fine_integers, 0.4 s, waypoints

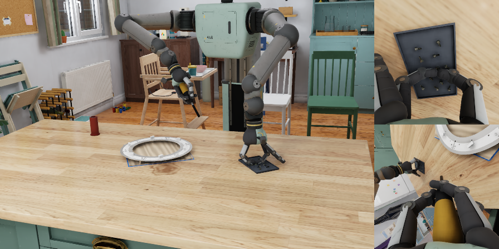R 468 41 205, 24 68 -69, -23 -65 -72, 22, tips 0 -7 144, 23 -4 141, 0 33 146, -23 -7 140. L 609 434 3, 7 8 -99, 68 -73 -1, 0, tips 0 10 128, 23 -102 129, 0 -5 130, -23 -102 129. Base. Camera 1987 1095 622, -78 -56 -28, -57 82 -4
46775,4130,20486,-23063,3972,-1646,2168,0,-686,14388,2303,-417,14092,0,3252,14638,-2303,-677,14012,60851,43433,286,-28780,-11240,-1492,0,0,960,12820,2303,-10234,12948,0,-512,13004,-2303,-10236,12946,0,0,0

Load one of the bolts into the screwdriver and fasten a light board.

46768,4107,20548,-23079,3974,-1647,678,0,1363,13180,2303,-654,13991,0,755,13941,-2303,-633,14025,60837,43394,1348,-28784,-11232,-1485,10,0,561,12616,2303,-9076,13791,0,102,12640,-2303,-9122,13805,0,1,-3
